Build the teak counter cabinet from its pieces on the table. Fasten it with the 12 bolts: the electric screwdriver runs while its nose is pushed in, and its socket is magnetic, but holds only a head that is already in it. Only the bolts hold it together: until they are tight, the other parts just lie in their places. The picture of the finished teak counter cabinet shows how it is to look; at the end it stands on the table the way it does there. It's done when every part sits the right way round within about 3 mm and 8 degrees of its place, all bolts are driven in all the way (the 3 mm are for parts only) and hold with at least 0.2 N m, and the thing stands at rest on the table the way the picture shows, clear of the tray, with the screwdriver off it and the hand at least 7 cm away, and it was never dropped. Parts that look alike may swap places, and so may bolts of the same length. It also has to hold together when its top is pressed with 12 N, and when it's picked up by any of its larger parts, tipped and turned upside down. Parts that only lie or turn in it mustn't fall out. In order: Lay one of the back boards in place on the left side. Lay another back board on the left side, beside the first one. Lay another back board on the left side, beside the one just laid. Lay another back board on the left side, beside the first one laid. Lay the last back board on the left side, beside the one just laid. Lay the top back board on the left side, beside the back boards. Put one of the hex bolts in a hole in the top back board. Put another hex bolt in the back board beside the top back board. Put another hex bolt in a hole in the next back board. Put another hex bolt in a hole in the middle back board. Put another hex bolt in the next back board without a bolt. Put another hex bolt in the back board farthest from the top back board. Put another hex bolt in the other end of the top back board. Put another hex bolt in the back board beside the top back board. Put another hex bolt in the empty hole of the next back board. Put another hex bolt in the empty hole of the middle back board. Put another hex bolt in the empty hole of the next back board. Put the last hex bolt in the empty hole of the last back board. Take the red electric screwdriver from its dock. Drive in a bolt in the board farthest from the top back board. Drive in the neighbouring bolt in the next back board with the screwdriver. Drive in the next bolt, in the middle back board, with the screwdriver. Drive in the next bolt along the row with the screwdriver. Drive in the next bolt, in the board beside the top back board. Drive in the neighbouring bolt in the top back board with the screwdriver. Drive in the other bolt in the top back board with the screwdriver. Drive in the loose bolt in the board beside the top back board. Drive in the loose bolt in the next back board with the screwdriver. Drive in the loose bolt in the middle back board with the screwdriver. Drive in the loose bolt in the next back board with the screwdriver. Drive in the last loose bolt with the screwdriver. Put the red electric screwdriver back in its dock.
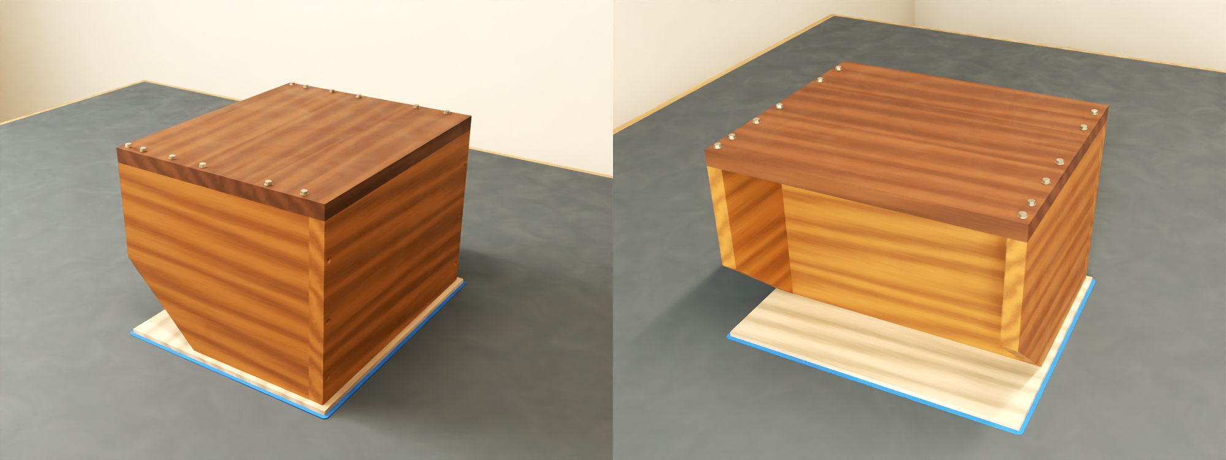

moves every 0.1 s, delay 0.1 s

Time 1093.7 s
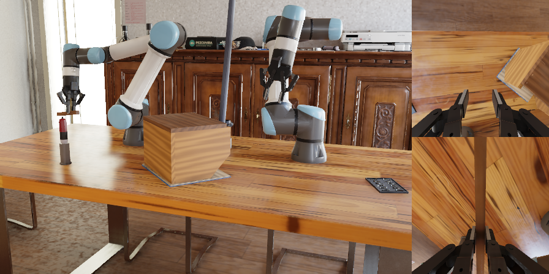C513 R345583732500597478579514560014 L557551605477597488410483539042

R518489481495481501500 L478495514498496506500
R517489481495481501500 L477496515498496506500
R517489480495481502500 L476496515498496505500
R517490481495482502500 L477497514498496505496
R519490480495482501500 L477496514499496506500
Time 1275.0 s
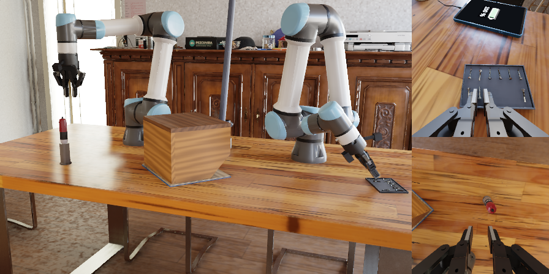C513 R366556669500600500403500524027 L654620610561579499499500400010

L500507501500498500500
L500506501
L500504500
L501503500
L501503500
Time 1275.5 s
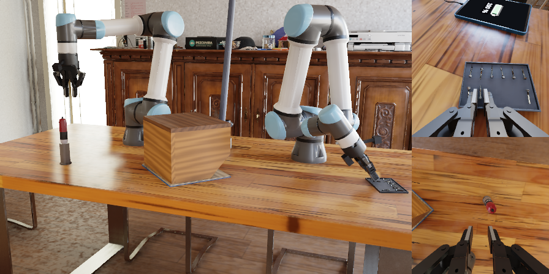C513 R366556669500600500403500524027 L654623610561579500500500400010

L500502500
L500502500
hold
L500501500
hold
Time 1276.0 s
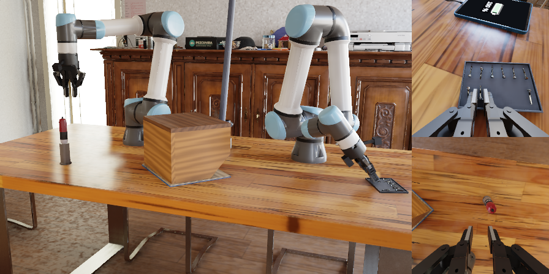C513 R366556669500600500403500524027 L654624610562579500500500400010

hold
hold
hold
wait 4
L500501500500500500490
hold
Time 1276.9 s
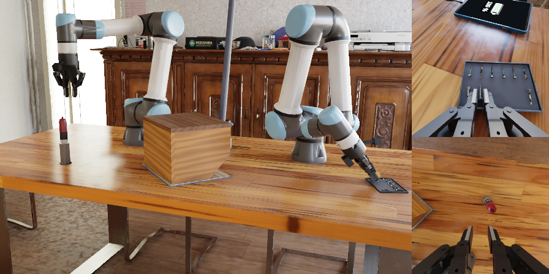C513 R366556669500600500403500524027 L654624610561579500500500400010

hold
hold
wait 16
L500500500
L500494500
L500484500
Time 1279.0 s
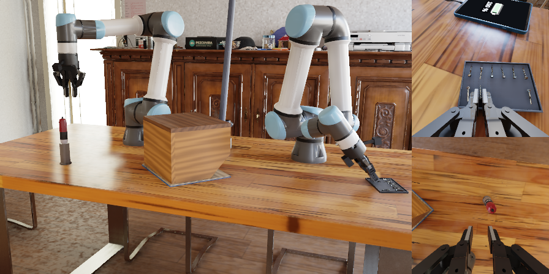C513 R366556669500600500403500524027 L654623610561579500500500400006

L498471501
L495461503499501500500
L483459506499501503500
L469461508500502507500
L458468511501502509500
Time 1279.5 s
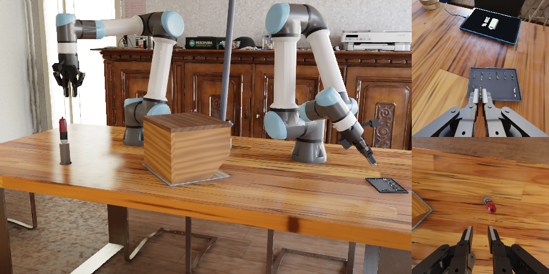C513 R366556669500600500403500524027 L649606612560580498499498400006

L451474514501502511500
L449480515501502512500
L448482515501502513500
L448484514502501514500
L449485514502501513500
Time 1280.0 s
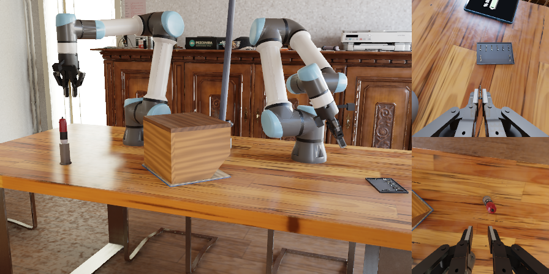C513 R366556669500600500403500524027 L622593619544590495494498400006

L449485515502501513500
L449485516502502513500
L450485515502502514500
L450485514502501513500
L448485515502501513500
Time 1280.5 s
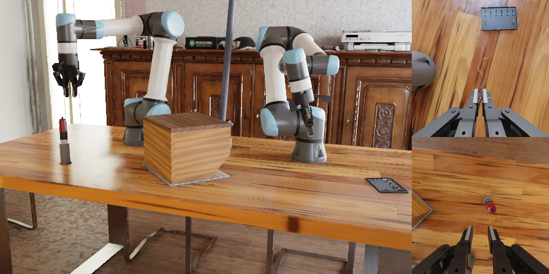C513 R366556669500600500403500524027 L595585628523597496491498400006

L448486517503502513500
L449485519503502514500
L449485519502502514500
L449485518502502513500
L448485517503502513500
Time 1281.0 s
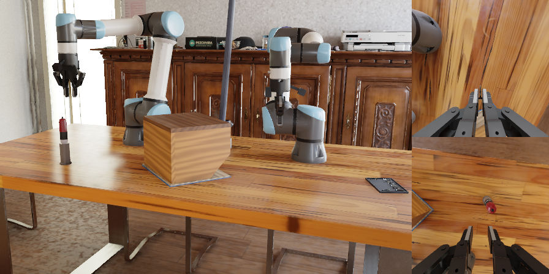C513 R366556669500600500403500524027 L568577638501600498488499401006

L449484517503502513500
L449483519502502514500
L451482520502502514500
L451483520502502513500
L450484519503502513500
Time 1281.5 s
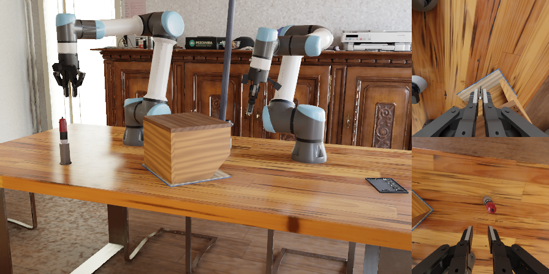C513 R366556669500600500403500524027 L539566649477597502485499401006

L448485519503502513500
L448484519503502514500
L450485519503502514500
L449485519503502514500
L448486520503502514500
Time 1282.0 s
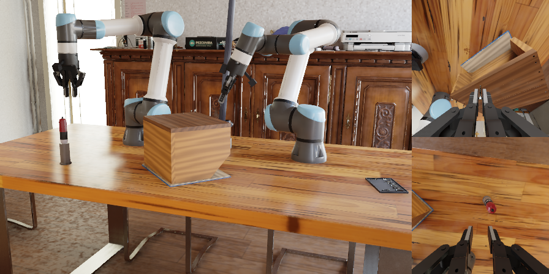C513 R366556669500600500403500524027 L514559659458591508481500402006

L448486520503502514500
L448486520503502514500
L448488521503502514500
L448492521503502515500
L452504520503503514500
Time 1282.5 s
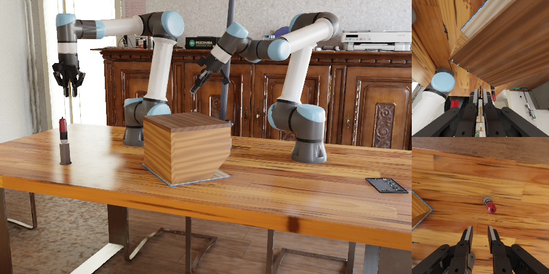C513 R366556669500600500403500524027 L487551670439578514478500402006

L458519518503503512500
L472530512502502508500
L487536505502501504500
L496533501
L499525500
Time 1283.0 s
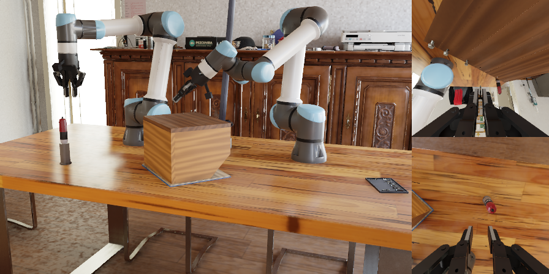C513 R366556669500600500403500524027 L472563677430569519475500403006

L500515500
hold
hold
hold
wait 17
L501502500
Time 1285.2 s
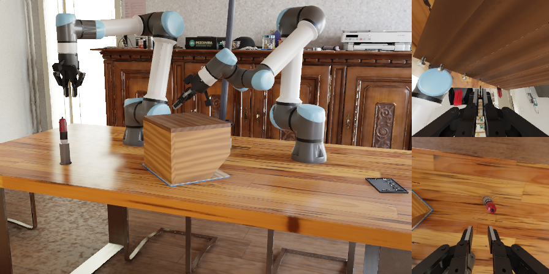C513 R366556669500600500403500524027 L472568677430569519474500403006

L503503500
L503504499
L502503499
L501503500
L500503500
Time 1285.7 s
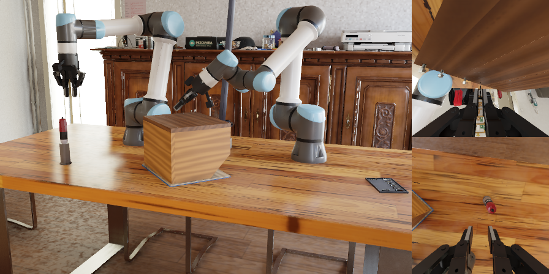C513 R366556669500600500403500524027 L473570676430568519475500403006

L500503500
hold
L501502500
hold
L500502500
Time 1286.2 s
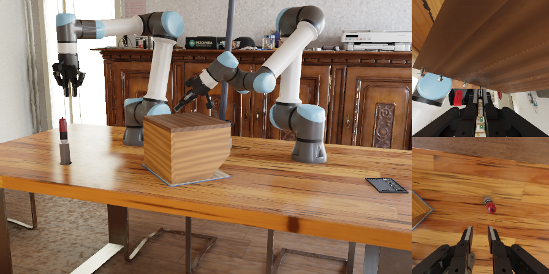C513 R366556669500600500403500524027 L473571676429568519474500403006

L499503500
L499503500
L499502500
hold
hold
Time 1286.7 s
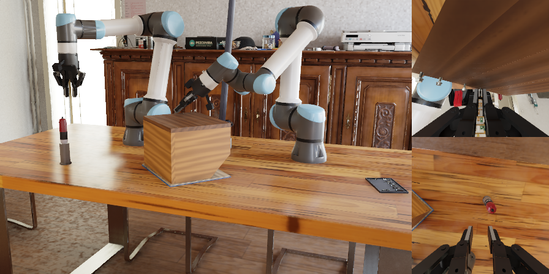C513 R366556669500600500403500524027 L473572676430569519474500403006

hold
hold
hold
L499500500500500500514
L499500500500500500504
hold
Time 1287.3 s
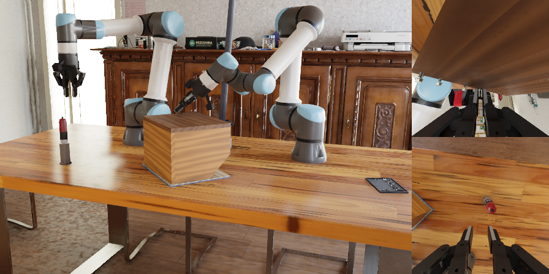C513 R366556669500600500403500524027 L473572676430569519474500403006

hold
hold
hold
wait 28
L501497500
L501488501
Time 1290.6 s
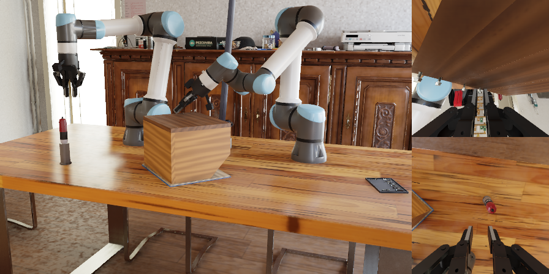C513 R366556669500600500403500524027 L473572676430569519474500403010

L501478501
L502468500499500500500
L508462496499499499500
L521465490498499496500
L534473484497498492500
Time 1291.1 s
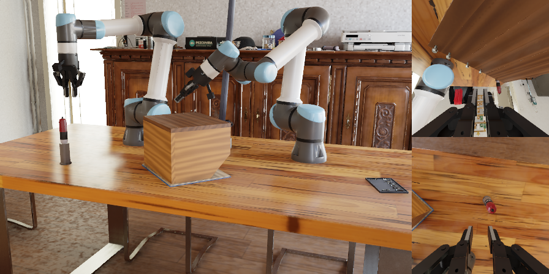C513 R366556669500600500403500524027 L475559676430569518475500403010

L542488480497498489500
L547499478497498488500
L549507477497498487500
L550511477497499486500
L550513478497499486500
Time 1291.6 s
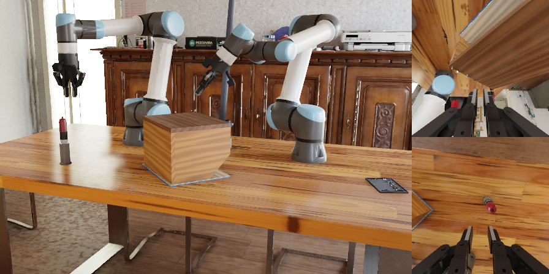C513 R366556669500600500403500524027 L497553665442581512478498402010

L550514477497499486500
L550515477497499487500
L550515478497498487500
L551516479497498486500
L551517479497499486500
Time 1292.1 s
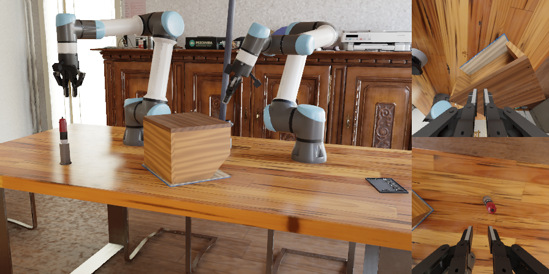C513 R366556669500600500403500524027 L524560654461592506480498402010

L549517479497499487500
L550516479497499487500
L551515479498499487500
L552514479498499487500
L552514479498499487500
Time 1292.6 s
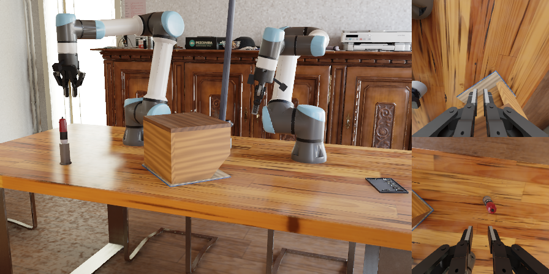C513 R366556669500600500403500524027 L551569642481598501481498402010

L552514479498499487500
L551514480497499487500
L552514481497499487500
L551513482498499487500
L551513482498498487500
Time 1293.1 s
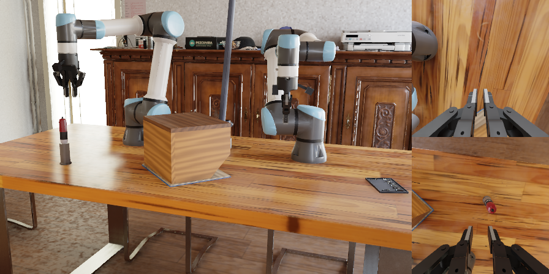C513 R366556669500600500403500524027 L579576632502600497483498402010

L552513482498498487500
L552513482498499487500
L552513482498499487500
L552513482498499487500
L551512481497499488500
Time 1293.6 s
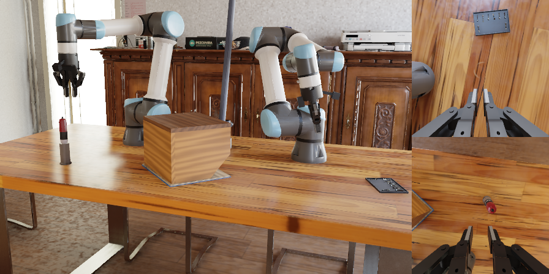C513 R366556669500600500403500524027 L606583622524597495485499401010

L552513482498499488500
L552513483498499487500
L552513484498499487500
L552514485498499487500
L552516486498499488500
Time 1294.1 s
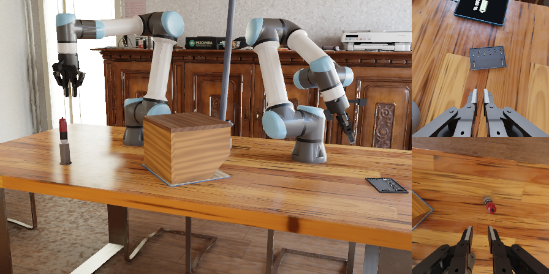C513 R366556669500600500403500524027 L634589613543590493486499401010

L550519487498499488500
L546523488498499489500
L541533490499499490500
L532539492499499492500
L518541496500499496500
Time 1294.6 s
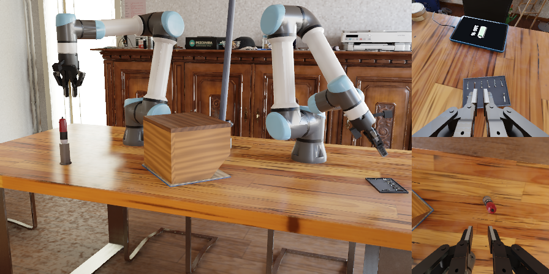C513 R366556669500600500403500524027 L659601605558581493489499401010

L506537498
L501531499
L500522500
L500511500
hold
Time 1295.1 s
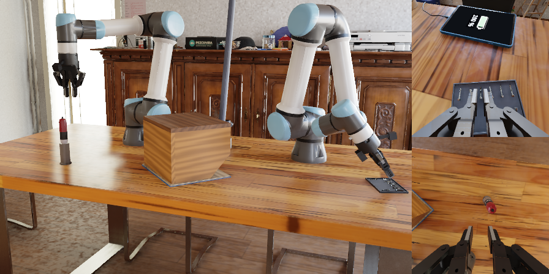C513 R366556669500600500403500524027 L664618604561579493490500401010

hold
hold
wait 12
L500501500
L500504500
L500507500
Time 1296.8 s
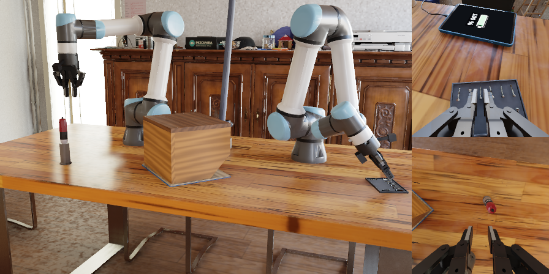C513 R366556669500600500403500524027 L664619604561579493489500401010

L500507500
L500506500
L501505500
L501504500
hold
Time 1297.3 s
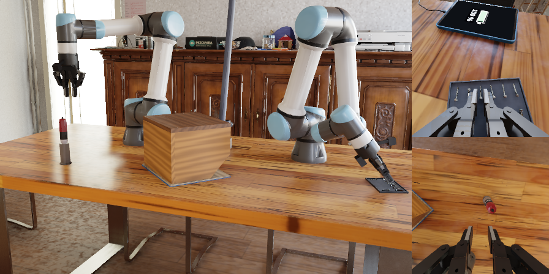C513 R366556669500600500403500524027 L664623604561579493489500401010

L500501500
L500501500
L499502499
hold
hold
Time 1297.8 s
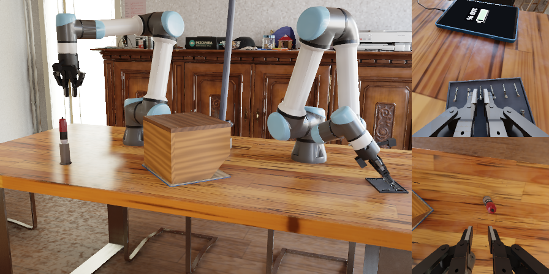C513 R366556669500600500403500524027 L664624604561579493489500401010

L500501500
hold
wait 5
L500501500500500500495
L500501500500500500495
L500501500500500500494
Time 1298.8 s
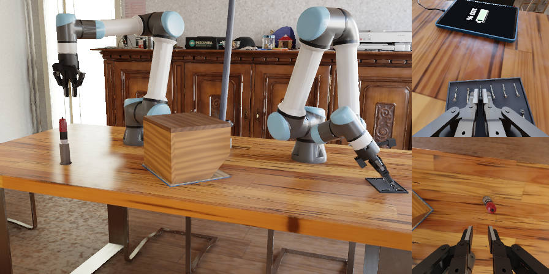C513 R366556669500600500403500524027 L664624604561579493489500401006

hold
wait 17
L500500500
L500492500
L500482500
L499469500
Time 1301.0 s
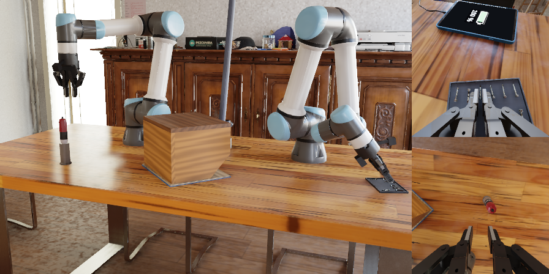C513 R366556669500600500403500524027 L664621604562579493489500401006

L497459500500501500500
L485458503499501502500
L472463507499500505500
L461467510500500507500
L455474510501501509500
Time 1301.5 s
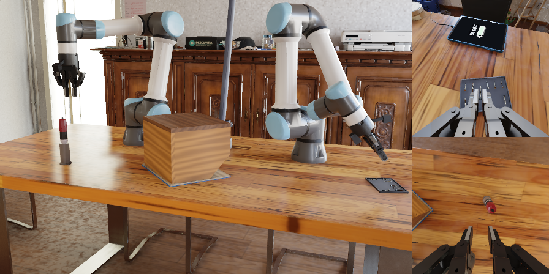C513 R366556669500600500403500524027 L656601606559580491488497401006

L452479510501501510500
L451483512501500511500
L450485512501500512500
L451486511501500512500
L451487511501500512500
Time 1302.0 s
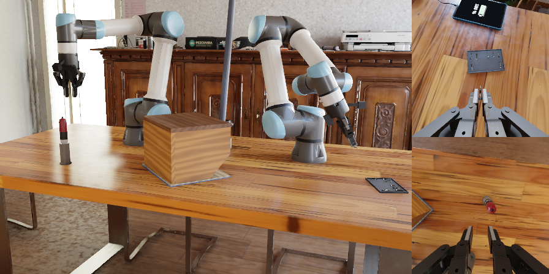C513 R366556669500600500403500524027 L630591612544589491487496401006

L449486511501500512500
L449486512501500512500
L449487514502500512500
L448488514502500512500
L448488513501500511500
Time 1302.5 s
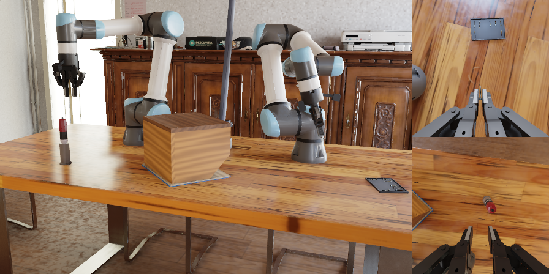C513 R366556669500600500403500524027 L602583620526596491488494401006

L449488513501500511500
L449488513502501512500
L450487513502501512500
L450487514502500512500
L450486515502500512500
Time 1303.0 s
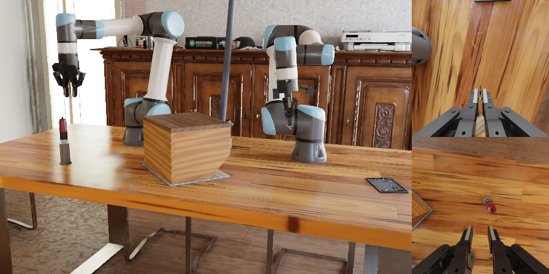C513 R366556669500600500403500524027 L575576627507599493489494401006

L450486515502500512500
L450487515502500512500
L450486516502501512500
L450486516502501512500
L449487516502500512500
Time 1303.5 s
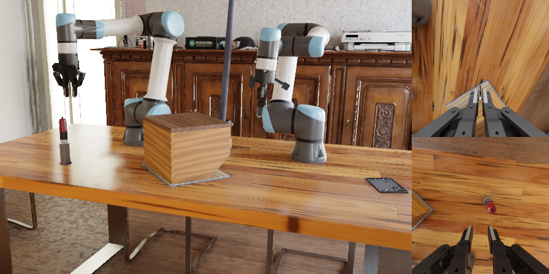C513 R366556669500600500403500524027 L549568636488599495489494401006

L448486516502500512500
L449485515502501512500
L449485515502501512500
L449487516502500512500
L449487516502500512500
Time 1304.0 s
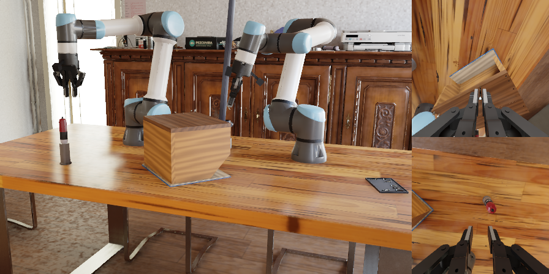C513 R366556669500600500403500524027 L522560646469595499490495401006

L449487516502501512500
L448487516502501512500
L449487517502500512500
L449488517502500512500
L449489516502501512500
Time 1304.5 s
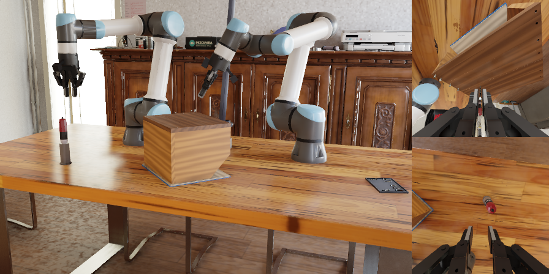C513 R366556669500600500403500524027 L495553655451587502490497401006

L448490517503501513500
L449491518503500513500
L450496518502500513500
L450502517502501512500
L456517514502501511500
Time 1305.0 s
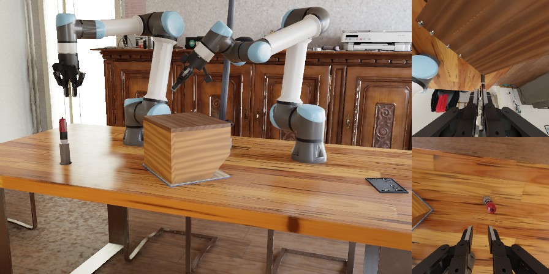C513 R366556669500600500403500524027 L468549665435575506490499401006

L465531510502501509500
L479538505
L491538501501500502500
L498531498
L500522499
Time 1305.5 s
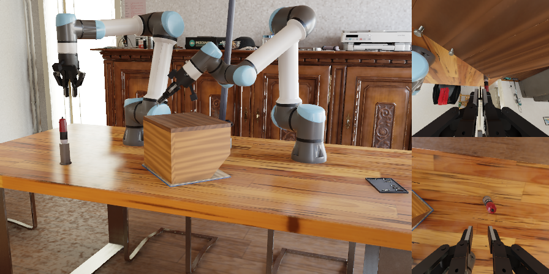C513 R366556669500600500403500524027 L456564669428569508489500401006

L500512499
hold
L499500500
hold
L500500500
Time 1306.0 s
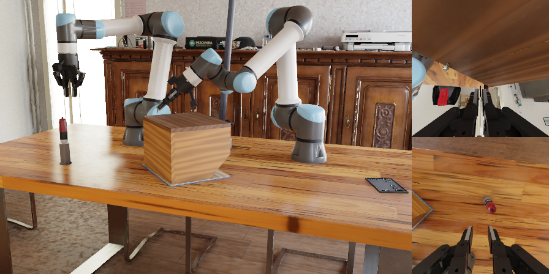C513 R366556669500600500403500524027 L456569669428569508489500401006

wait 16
L501501500
L502503500
L503505500
L502505500
L501504500
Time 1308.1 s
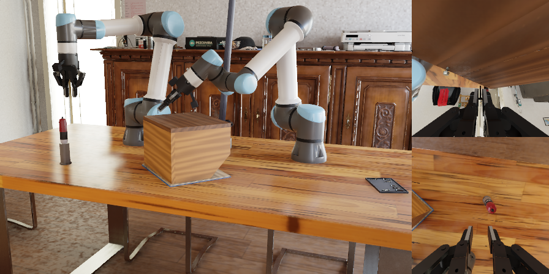C513 R366556669500600500403500524027 L457570668428569508489500401006

hold
L500502500
hold
L500501500
L500501500
